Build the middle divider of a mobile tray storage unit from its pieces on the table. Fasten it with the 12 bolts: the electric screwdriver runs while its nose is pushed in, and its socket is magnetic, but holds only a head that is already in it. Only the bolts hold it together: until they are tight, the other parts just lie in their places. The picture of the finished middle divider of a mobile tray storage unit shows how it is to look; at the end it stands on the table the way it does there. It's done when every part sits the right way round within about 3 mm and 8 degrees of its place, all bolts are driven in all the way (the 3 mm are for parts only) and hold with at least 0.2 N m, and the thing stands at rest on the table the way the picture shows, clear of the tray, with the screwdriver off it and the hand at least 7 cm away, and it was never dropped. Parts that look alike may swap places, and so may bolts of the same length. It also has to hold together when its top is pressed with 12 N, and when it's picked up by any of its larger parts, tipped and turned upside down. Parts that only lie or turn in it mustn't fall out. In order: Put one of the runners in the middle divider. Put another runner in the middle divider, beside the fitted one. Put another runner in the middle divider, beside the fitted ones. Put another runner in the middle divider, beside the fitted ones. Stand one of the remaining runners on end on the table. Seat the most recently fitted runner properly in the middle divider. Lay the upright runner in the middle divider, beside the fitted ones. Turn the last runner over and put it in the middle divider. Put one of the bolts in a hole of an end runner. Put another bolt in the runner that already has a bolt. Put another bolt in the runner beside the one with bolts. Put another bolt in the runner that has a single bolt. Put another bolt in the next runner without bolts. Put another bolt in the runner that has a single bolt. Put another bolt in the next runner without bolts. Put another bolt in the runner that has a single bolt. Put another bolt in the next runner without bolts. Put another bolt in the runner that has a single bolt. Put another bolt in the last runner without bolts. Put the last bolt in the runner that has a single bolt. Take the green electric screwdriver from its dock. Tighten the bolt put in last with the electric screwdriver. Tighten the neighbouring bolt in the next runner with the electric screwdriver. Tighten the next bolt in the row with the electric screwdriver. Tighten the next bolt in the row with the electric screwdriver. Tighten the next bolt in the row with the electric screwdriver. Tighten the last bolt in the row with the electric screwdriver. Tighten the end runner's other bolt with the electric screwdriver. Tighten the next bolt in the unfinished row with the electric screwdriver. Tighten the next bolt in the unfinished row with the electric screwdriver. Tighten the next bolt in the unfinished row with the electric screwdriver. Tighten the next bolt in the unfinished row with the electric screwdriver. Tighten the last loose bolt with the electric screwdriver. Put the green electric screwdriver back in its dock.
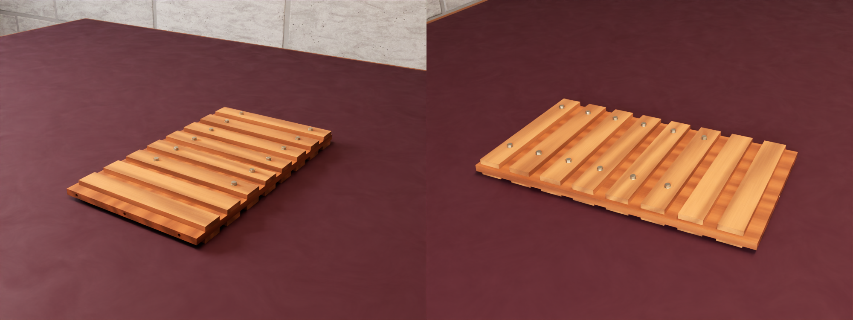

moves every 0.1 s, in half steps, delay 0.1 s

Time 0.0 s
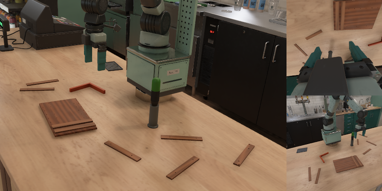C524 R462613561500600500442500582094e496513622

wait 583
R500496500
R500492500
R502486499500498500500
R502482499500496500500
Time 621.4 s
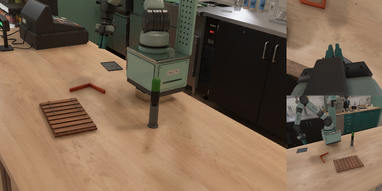C524 R450647728487593467407500537010e501525727

R532558588470510513500
R531558586472510512500
R531560581475508512500
R530560575475508512500
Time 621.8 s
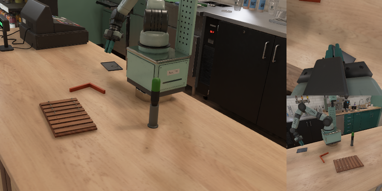C524 R457659746476583450410500543010e515546745

R526556564479506512500
R519546545484504509500
R511532526491502505500
R508522514495502503500
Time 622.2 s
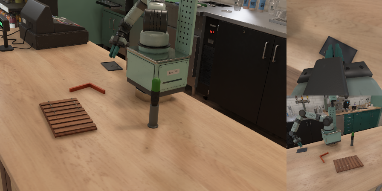C524 R462669758468573439411500546010e522566754

R503510505498502501500
hold
hold
hold
hold
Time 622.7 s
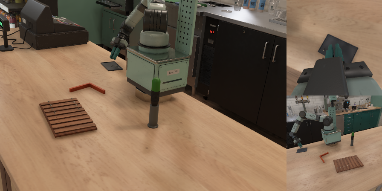C524 R463671759467572439412500547010e522570755

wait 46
R500502500
R500506500497500502500
R499514498493500504500
R498522497488500507500
R498528497486500508500
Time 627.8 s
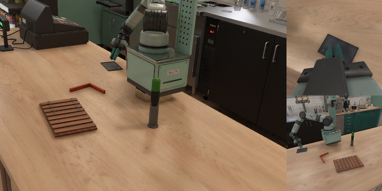C524 R463673759466570437412500547010e523573756

R500530496488500507500
R500528496491498505500
R499522498495498503500
R500516500
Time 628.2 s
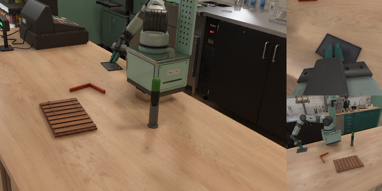C524 R462678758463563431412500547010e523583757

R500510500
R500508500
R500506500
hold
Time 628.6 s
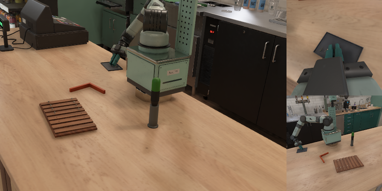C524 R462681758463562431412500547010e522586757

R500502500500500500490
hold
hold
hold
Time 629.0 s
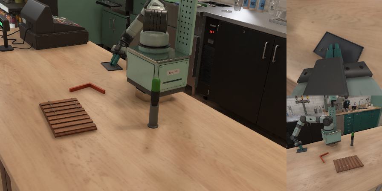C524 R462681758463562431411500547006e522586757

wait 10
R500500500
R500494500
R499488498
R499478491500498500500
R497474479500494500500
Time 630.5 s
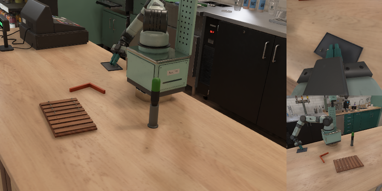C524 R462680758463562431411500547006e523585757

R495472459500486500500
R490476439502478499500
R488480416503470498500
R485482402503468498500
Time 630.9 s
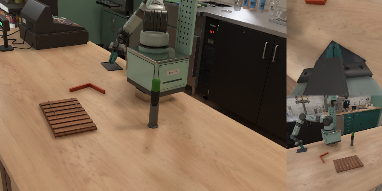C524 R461674748472563427407500536006e521578756

R483486394505468497500e463462492
R481490391506470499500
R480494394508476498500
R479496392509480499500
